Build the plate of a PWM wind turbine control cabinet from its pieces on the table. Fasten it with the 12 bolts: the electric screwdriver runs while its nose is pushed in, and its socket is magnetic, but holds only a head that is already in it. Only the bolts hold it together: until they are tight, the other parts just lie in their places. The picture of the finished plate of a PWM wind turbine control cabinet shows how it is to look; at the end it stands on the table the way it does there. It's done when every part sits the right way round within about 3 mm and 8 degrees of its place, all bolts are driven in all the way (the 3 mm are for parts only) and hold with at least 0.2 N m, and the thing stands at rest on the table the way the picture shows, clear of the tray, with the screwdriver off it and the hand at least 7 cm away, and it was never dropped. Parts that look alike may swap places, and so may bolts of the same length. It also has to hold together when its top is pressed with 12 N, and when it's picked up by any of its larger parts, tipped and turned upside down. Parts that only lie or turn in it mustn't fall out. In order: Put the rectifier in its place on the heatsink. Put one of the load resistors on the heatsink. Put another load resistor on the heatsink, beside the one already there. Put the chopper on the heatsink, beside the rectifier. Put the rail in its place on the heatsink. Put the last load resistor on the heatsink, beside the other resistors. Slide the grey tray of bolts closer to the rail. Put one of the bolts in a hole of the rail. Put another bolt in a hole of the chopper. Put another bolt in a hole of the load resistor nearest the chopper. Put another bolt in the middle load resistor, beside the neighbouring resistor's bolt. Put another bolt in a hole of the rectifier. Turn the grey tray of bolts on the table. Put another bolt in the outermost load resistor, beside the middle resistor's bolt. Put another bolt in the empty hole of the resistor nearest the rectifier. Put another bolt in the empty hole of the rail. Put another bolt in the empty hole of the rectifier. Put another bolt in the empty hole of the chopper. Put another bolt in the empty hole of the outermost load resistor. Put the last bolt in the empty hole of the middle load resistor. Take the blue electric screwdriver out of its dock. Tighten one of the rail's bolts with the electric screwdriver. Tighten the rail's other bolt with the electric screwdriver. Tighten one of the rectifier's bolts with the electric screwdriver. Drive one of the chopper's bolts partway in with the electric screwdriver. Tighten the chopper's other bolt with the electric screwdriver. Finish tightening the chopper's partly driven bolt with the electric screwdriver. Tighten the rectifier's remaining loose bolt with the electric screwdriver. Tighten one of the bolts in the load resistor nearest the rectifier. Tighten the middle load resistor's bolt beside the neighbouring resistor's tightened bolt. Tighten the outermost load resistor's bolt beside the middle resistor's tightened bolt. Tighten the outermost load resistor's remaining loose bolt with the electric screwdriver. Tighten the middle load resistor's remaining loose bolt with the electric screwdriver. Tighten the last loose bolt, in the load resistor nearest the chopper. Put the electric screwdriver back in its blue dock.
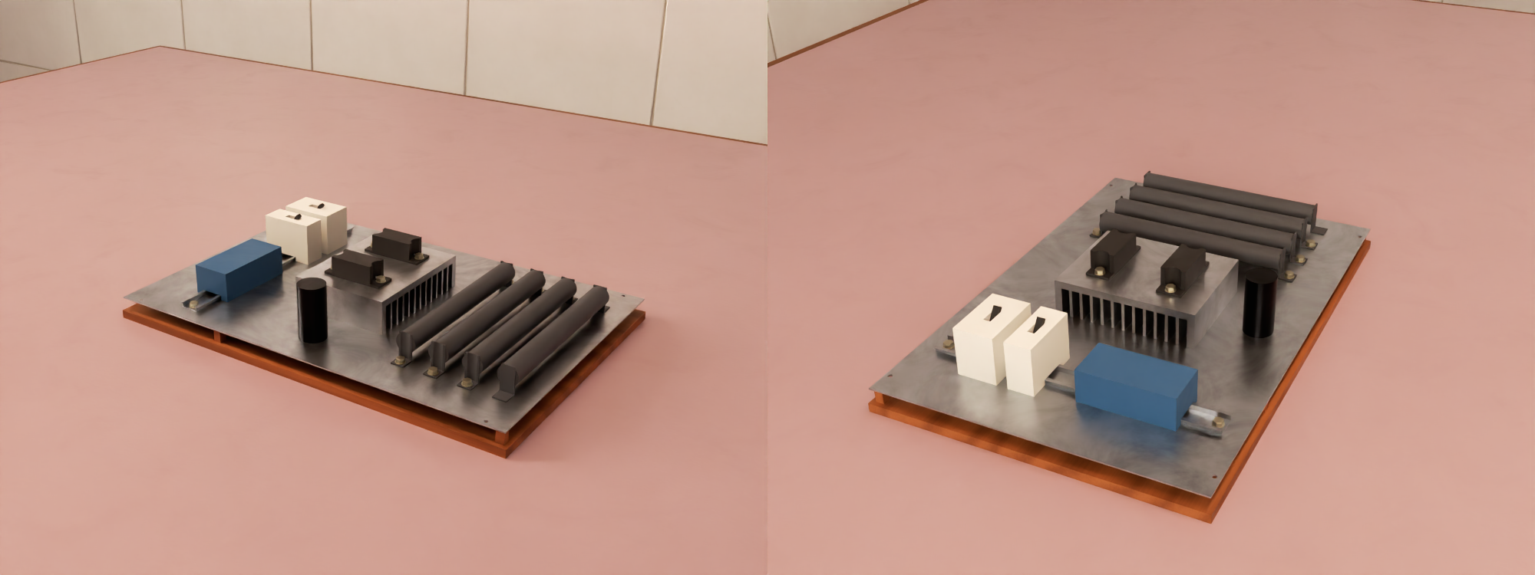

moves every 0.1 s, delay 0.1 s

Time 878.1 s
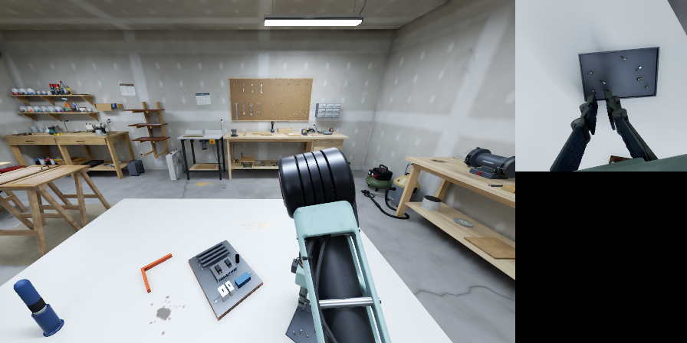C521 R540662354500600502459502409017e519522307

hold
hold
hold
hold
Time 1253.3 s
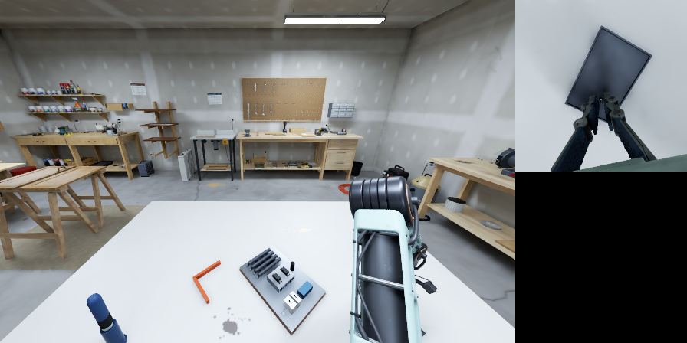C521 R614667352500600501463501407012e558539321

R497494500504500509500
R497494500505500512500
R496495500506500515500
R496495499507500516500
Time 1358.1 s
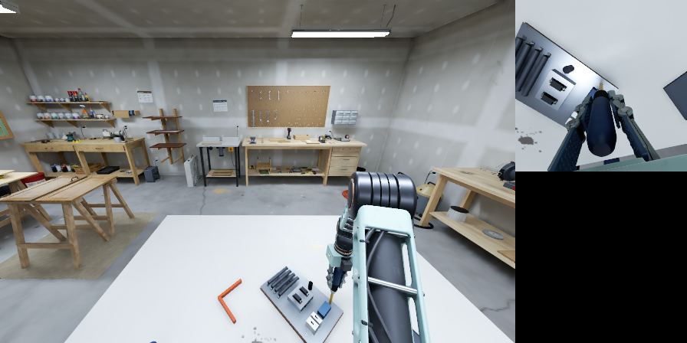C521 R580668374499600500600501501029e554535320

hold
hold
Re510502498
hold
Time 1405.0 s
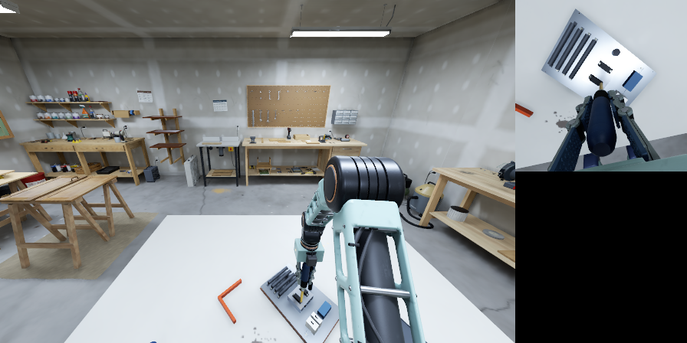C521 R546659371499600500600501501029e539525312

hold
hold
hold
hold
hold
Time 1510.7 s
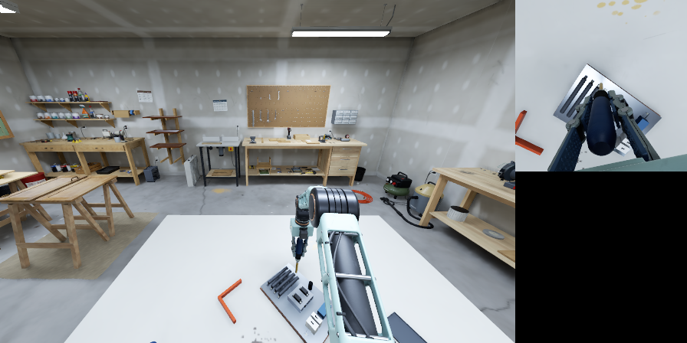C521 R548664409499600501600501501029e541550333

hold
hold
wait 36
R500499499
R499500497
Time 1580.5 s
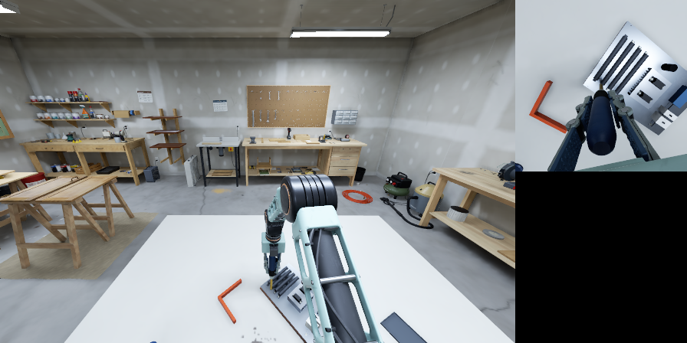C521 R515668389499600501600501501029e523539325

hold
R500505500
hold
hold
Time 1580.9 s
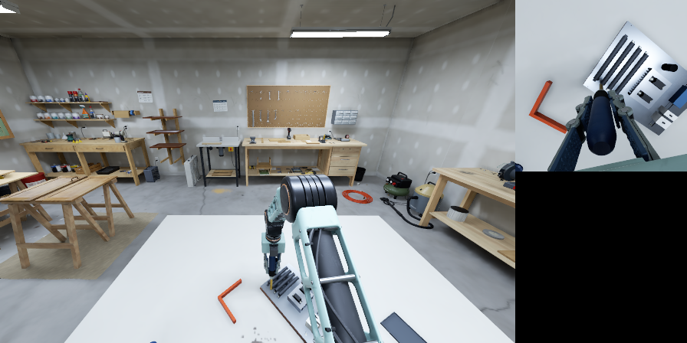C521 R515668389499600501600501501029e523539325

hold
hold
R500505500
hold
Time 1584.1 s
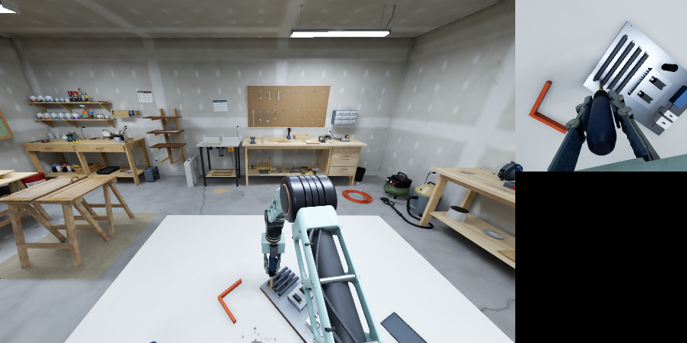C521 R515668389499600501600501501029e523539325

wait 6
R500499500
R500489500
R500488499
R501491497
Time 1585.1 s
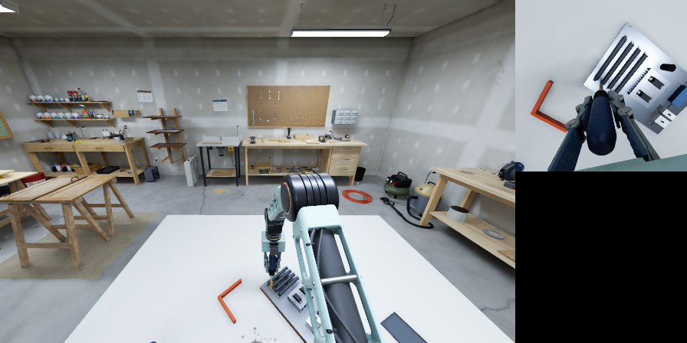C521 R515665388499600501600501501029e523538323

R502496494
R503498491
R503499490
R502499493
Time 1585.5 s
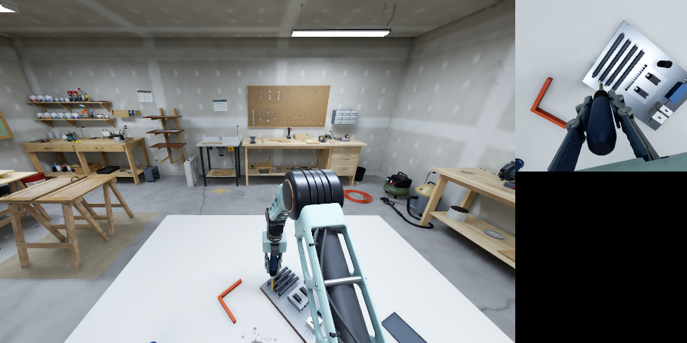C521 R516664385499600501600501501029e524535321

R501499496
hold
hold
hold
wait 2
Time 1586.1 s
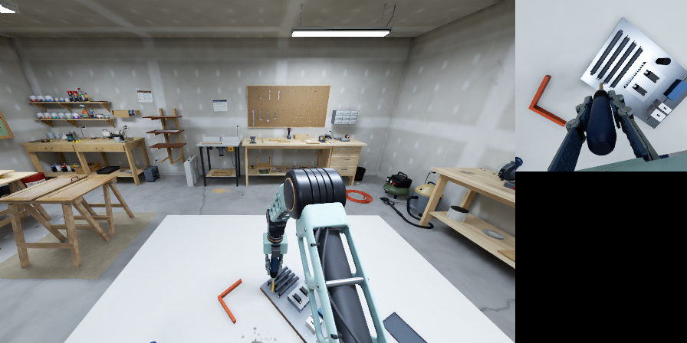C521 R516664384499600501600501501029e524534320

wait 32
R501500500
R503501499
R505501498
R505501498
R504501499
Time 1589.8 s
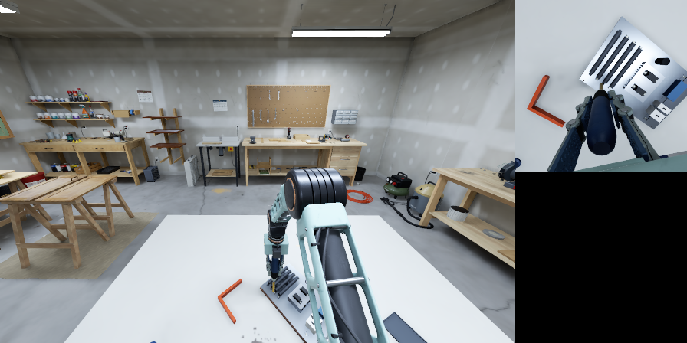C521 R517665383499600501600501501029e525534321

hold
R501500500
hold
hold
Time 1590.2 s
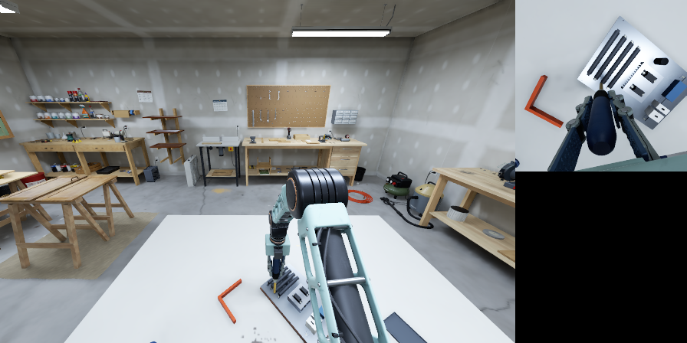C521 R518665383499600501600501501029e525534321

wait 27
R501498501
hold
hold
hold
hold
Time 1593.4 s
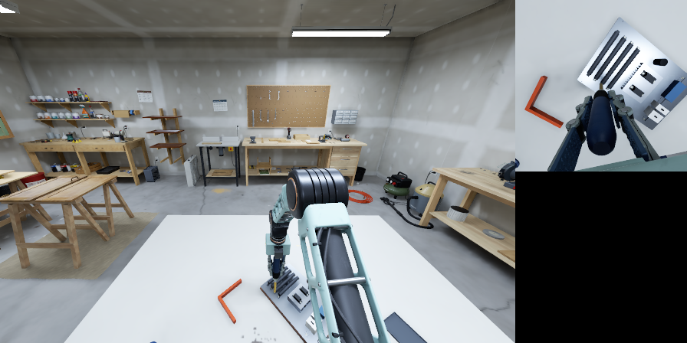C521 R519665384499600501600501501029e526534321

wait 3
R500500500
R500503500
R500505500
R500505500
R500505500
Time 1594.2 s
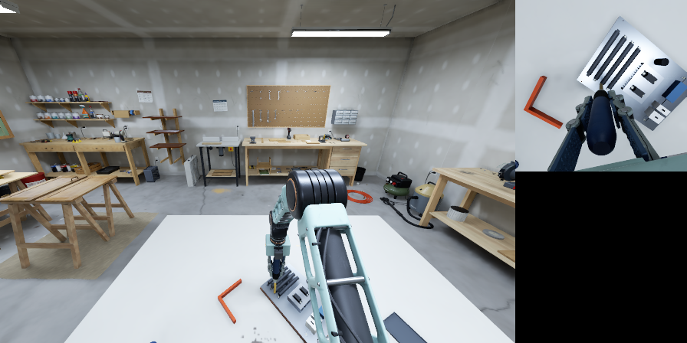C521 R519666384499600501600501501029e525535322

hold
hold
R500504500
hold
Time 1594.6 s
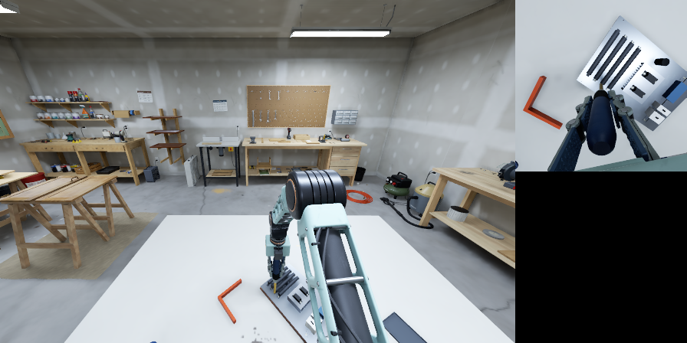C521 R518667384499600501600501501029e525535322

R500504500
hold
R500505500
hold
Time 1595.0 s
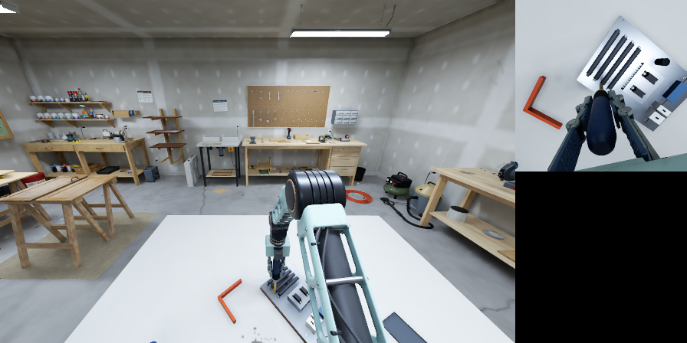C521 R518667384499600501600501501029e525535322

hold
hold
hold
R500505500
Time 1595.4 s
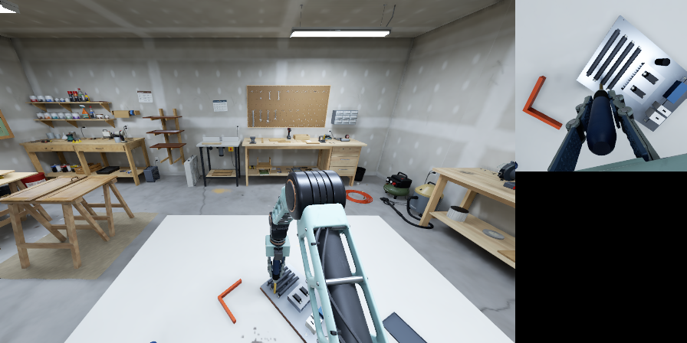C521 R518667384499600501600501501029e525536322

hold
hold
hold
R500505500
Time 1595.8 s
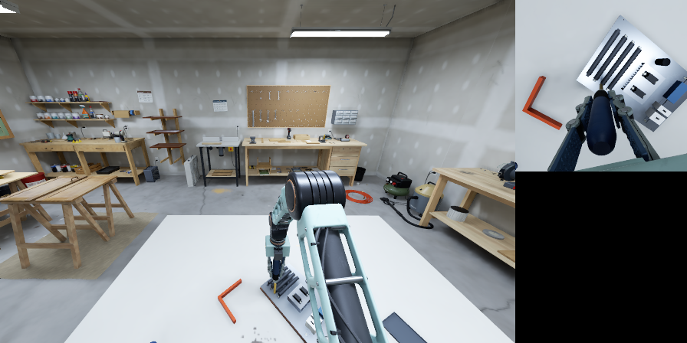C521 R518667384499600501600501501029e525536323

hold
hold
hold
R500505500
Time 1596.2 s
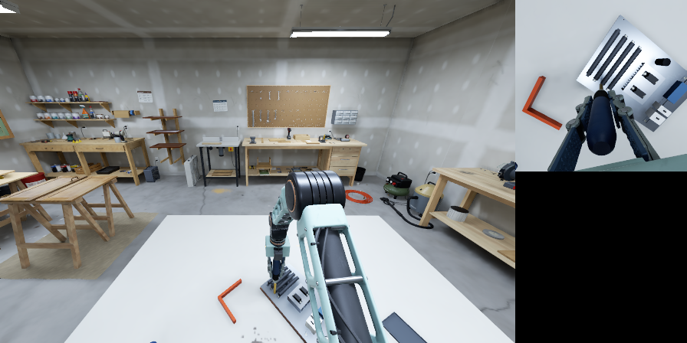C521 R518668384499600501600501501029e525536323

hold
hold
hold
R500505500
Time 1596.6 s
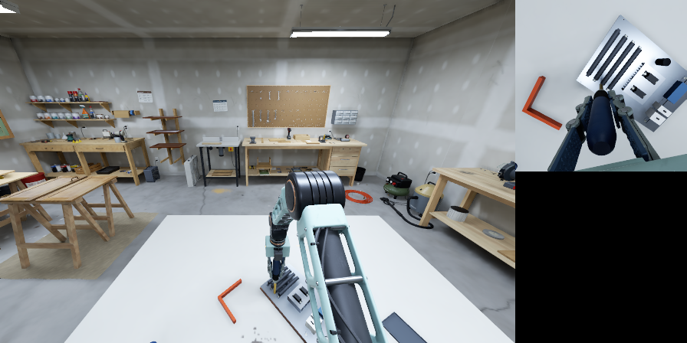C521 R518668384499600501600501501029e525536323

hold
hold
hold
R500505500
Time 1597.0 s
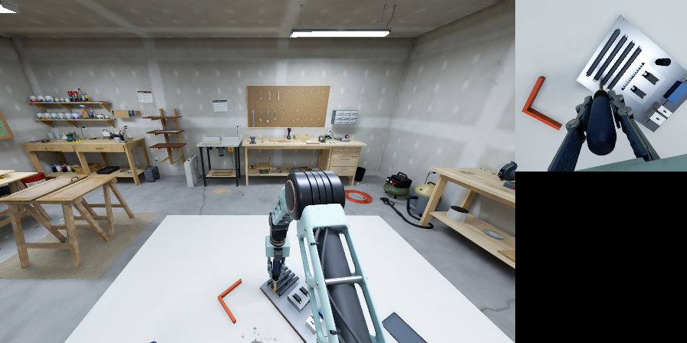C521 R518668384499600501600501501029e525536323

hold
hold
hold
R500505500
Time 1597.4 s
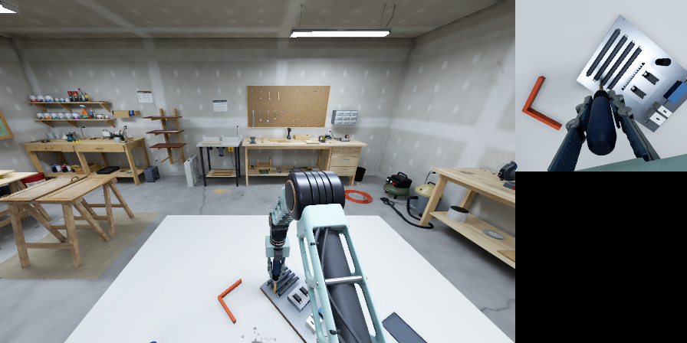C521 R518668384499600501600501501029e525536323

hold
hold
R500505500
hold
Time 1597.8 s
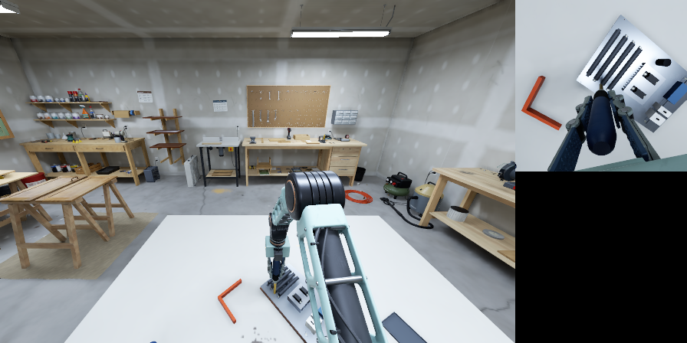C521 R518668384499600501600501501029e525536323

hold
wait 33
R500501500
R500491499
R500487499
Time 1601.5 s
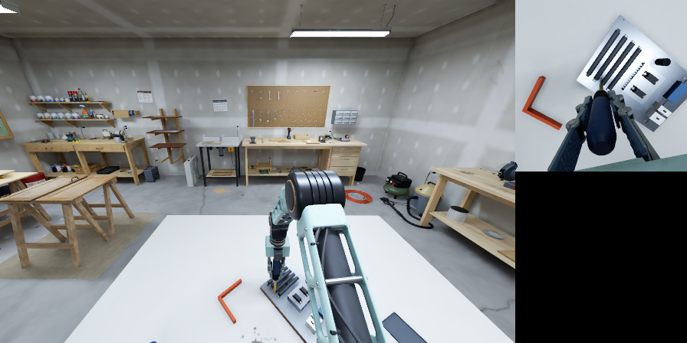C521 R518667384499600501600501501029e525536322

R500490497
R501495495
R502499492
R503499491
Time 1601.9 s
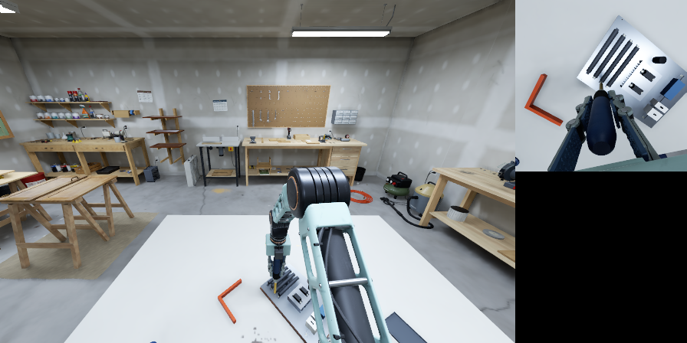C521 R519664382499600501600501501029e526533320

R503499492
R502499495
hold
hold
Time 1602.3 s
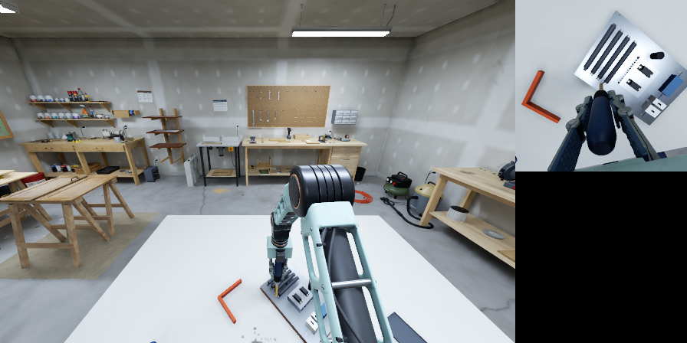C521 R520664379499600501600501501029e526531318

hold
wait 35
R502499500
R505500499
R506501499
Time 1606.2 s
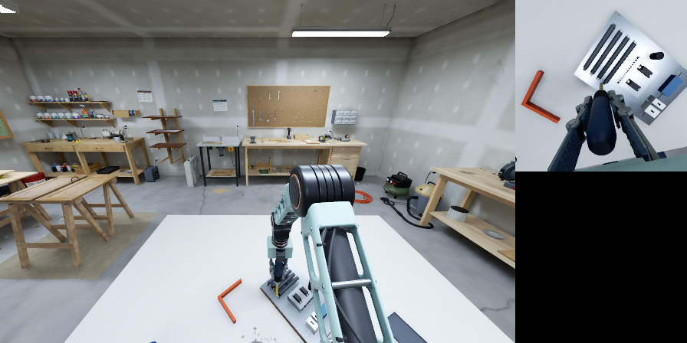C521 R520664379499600501600501501029e526531318

R505501500
R503501500
R502500500
hold
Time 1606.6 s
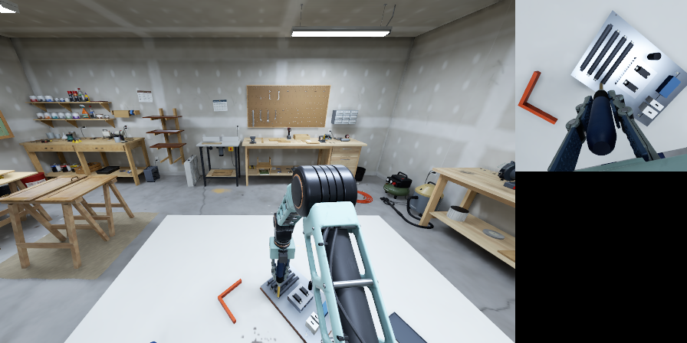C521 R522665379499600501600501501029e527532319

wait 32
R500500500
R500503500
R500504500
R500505501
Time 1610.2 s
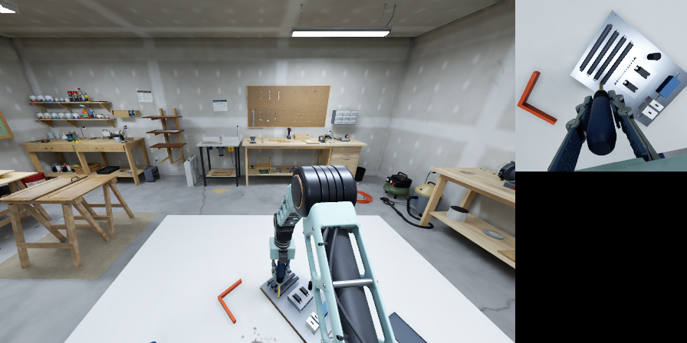C521 R523666379499600501600501501029e527532319

hold
R500504500
R500504500
hold
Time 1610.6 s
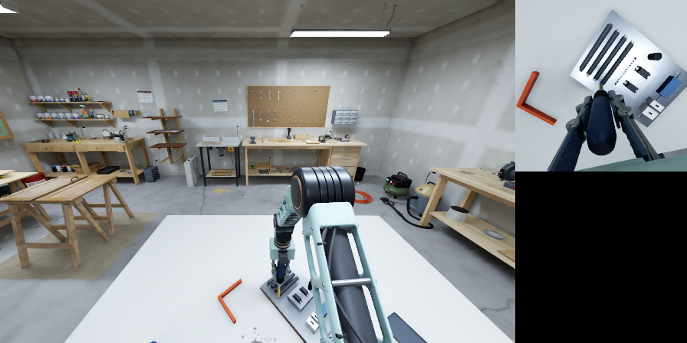C521 R522666379499600501600501501029e527533320

R500503501
hold
R500504500
hold
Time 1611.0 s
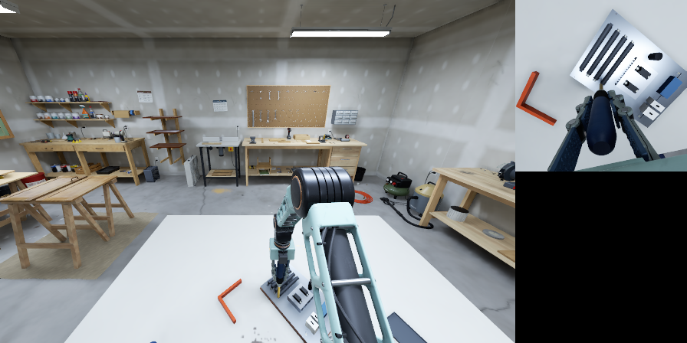C521 R522667379499600501600501501029e527533320

R500504500
hold
R500504500
hold
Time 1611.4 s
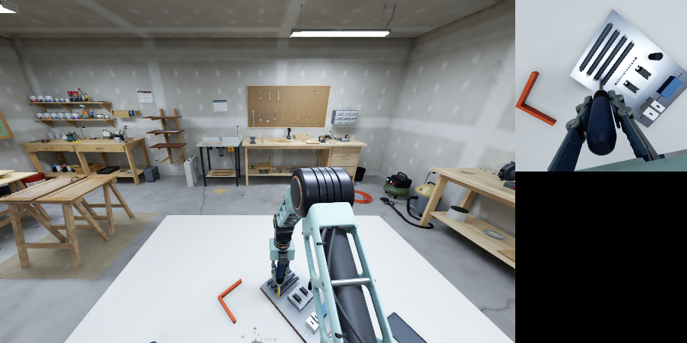C521 R522667379499600501600501501029e527533320

R500505500
hold
hold
hold
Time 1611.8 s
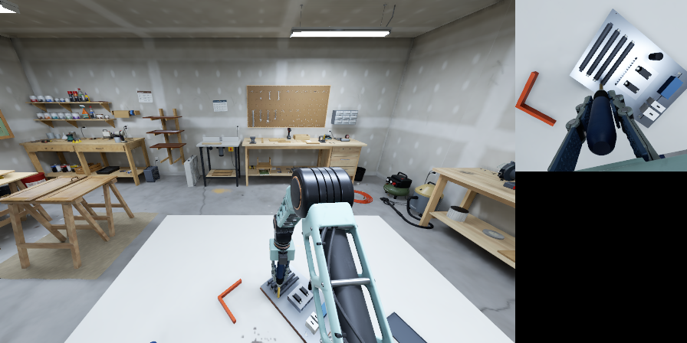C521 R522667379499600501600501501029e527533321

hold
R500505500
hold
hold
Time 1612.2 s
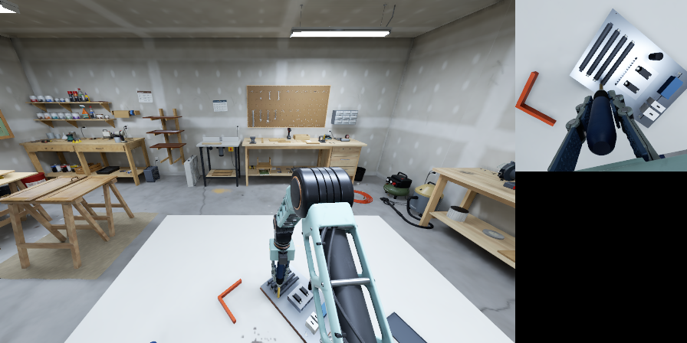C521 R522668379499600501600501501029e527533321

hold
hold
R500505500
hold
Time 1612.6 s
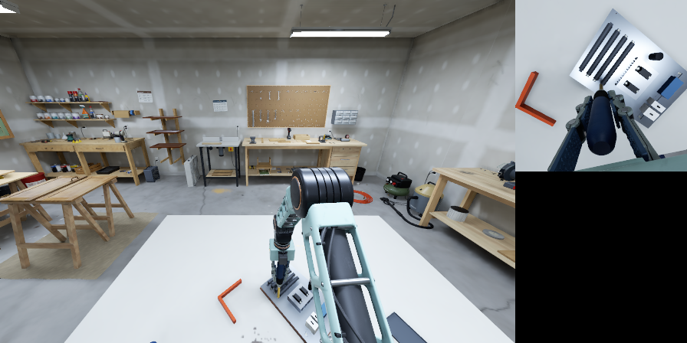C521 R522668379499600501600501501029e527533321

hold
hold
hold
R500505500
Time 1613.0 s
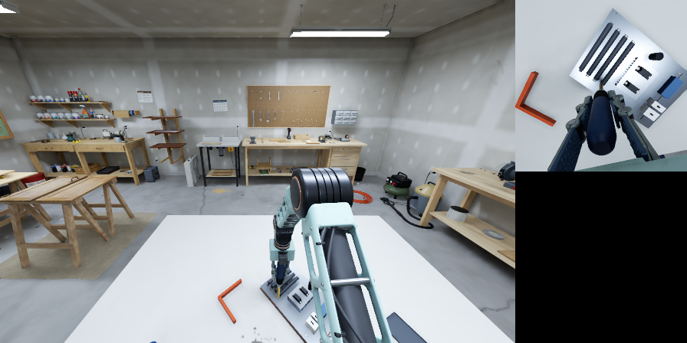C521 R522668380499600501600501501029e527534321

hold
hold
hold
hold
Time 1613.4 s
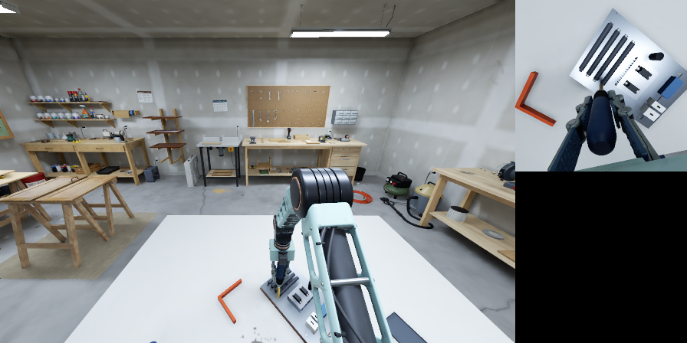C521 R522668380499600501600501501029e527534321

R500505500
hold
hold
hold
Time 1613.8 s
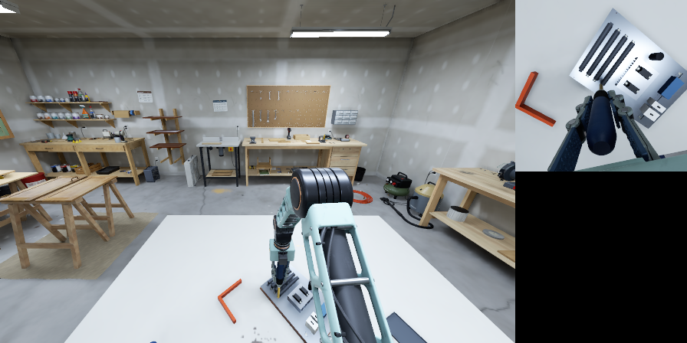C521 R522668380499600501600501501029e527534321

hold
hold
hold
hold
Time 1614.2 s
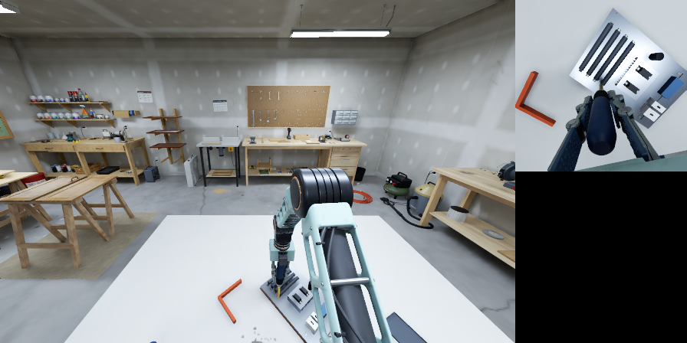C521 R522668380499600501600501501029e527534321

hold
hold
hold
R500505500
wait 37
R500504500
R500503500
R501500500
R500498500
R499495499
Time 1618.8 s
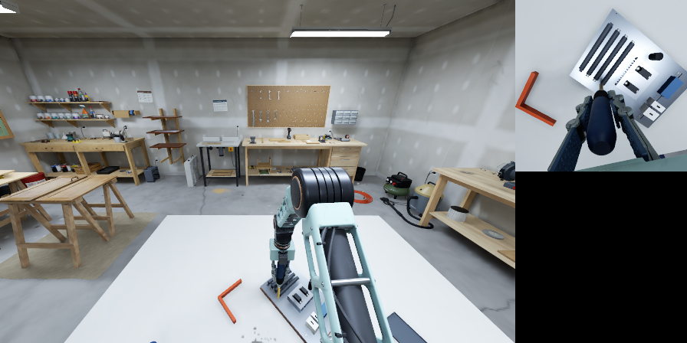C521 R522667379499600501600501501029e527533320

R497490499500499500500
R493480497500496500500
R488474494500494500500
R482470490500492500500
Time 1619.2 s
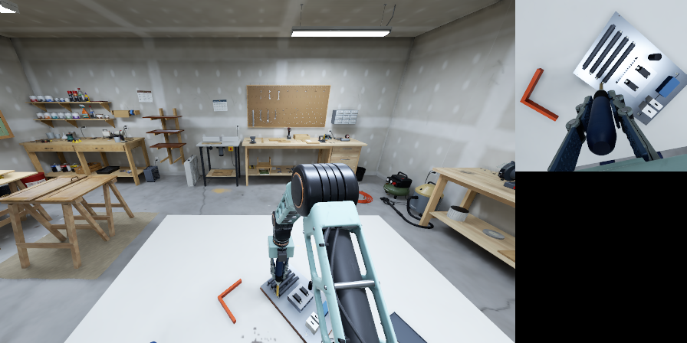C521 R519660378499600501600501506029e527528315

R477467488500491500500
R473468486499489500500
R469471485499487500500
R466478484500486500500
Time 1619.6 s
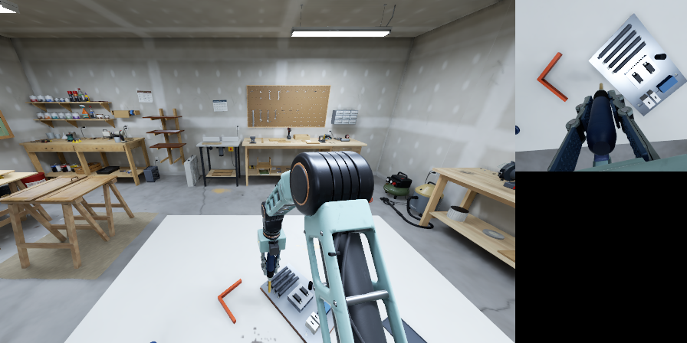C521 R508646372499600501597501523029e524521305

R464484482500485500500
R462491480499483500500
R460496479499482500500
R457499479500482500500
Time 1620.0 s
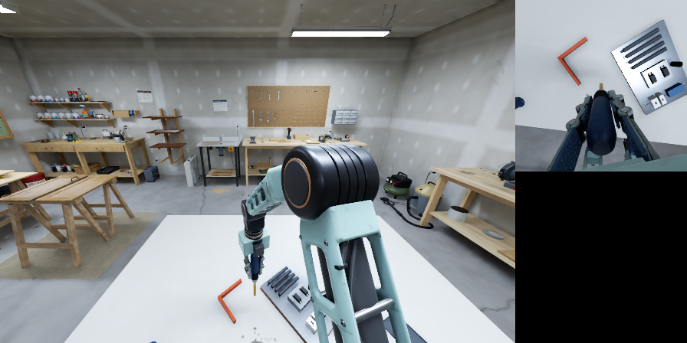C521 R493642364499600500590501544029e521518301

R458500479500483501500
R459500479500483501500
R459499479499482501500
R459499478499483500500
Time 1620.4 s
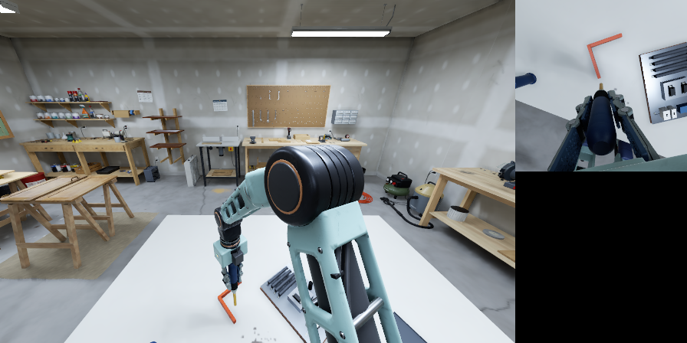C521 R475642355499600500575501566029e516518298

R459499479500483500500
R459499479500482501500
R458499479500482501500
R459499479500483501500
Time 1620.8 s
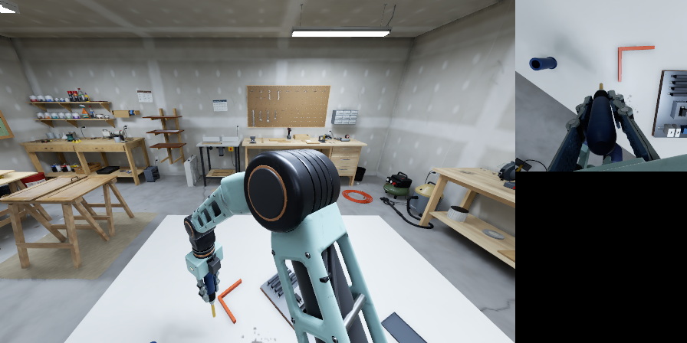C521 R457642345499600499554501584029e510519298

R460499479500483501500
R460500479500482501500
R460499480500482500500
R460497480500483501500
